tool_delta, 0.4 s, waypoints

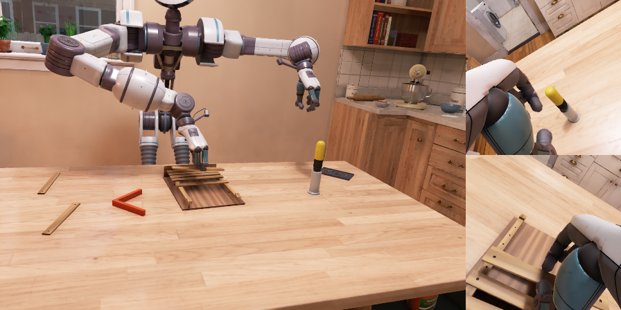R -90 460 1309, 10 99 6, 38 2 -92, 7, tips 24 38 134, 27 74 135, 8 56 78. L 315 234 1485, 0 100 0, -41 1 91, 18, tips 24 -31 134, 25 -85 136, 8 -55 93. Base. Camera 539, 2 29 96, 100 -8 0

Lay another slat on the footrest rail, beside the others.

R510499510499501501493t501506498i501495498m500500500 L500500500500500500501t500500500i500500500m500500500 B500500500
